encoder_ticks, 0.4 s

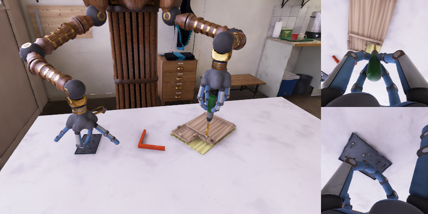R joints 53 70 -100 93 69 -82 58, 692 -303 29, 0 0 -100, 97 -26 0, 5, tips 0 -13 163, 146 0 158, 0 12 163, -146 0 158. L joints 46 77 -83 90 78 -96 -47, 753 277 211, 0 -3 -100, -3 100 -3, 29, tips 0 25 178, 25 0 178, 0 -24 178, -24 0 178. Torso joints 331. Base. Camera 1467 -108 629, -86 18 -48, 19 98 1
2656,2842,913,3105,2832,1120,2704,5,0,-13,163,146,0,158,0,12,163,-146,0,158,2575,2926,1109,3067,2939,961,1517,29,0,25,178,25,0,178,0,-24,178,-24,0,178,331,0,0,2048

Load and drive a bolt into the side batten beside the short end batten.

2656,2842,913,3105,2832,1120,2704,5,0,-12,163,146,0,157,0,11,163,-146,0,158,2577,2921,1106,3067,2934,964,1515,14,4,-3,161,-16,-1,150,1,16,149,7,-1,158,331,0,0,2048
